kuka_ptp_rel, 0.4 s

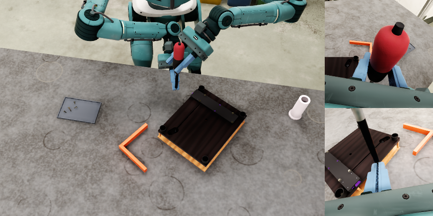R joints 97 16 -112 122 -153 93 115, 478 -21 865, 88 0 -48, 1 -100 0, 2. L joints 91 37 -77 111 -105 44 22, 499 -34 1012, 45 -75 -49, -86 -51 0, 34. Torso joints 267. Base. Camera 1181 -144 1830, -54 6 -84, 10 100 0

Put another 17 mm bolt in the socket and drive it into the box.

R: GRIP(0.0)
L: PTP_REL {A1 -0.82, A2 0.03, A3 -0.33, A4 0.25, A5 -1.11, A6 -0.51, A7 0.30}
L: GRIP(10.0)
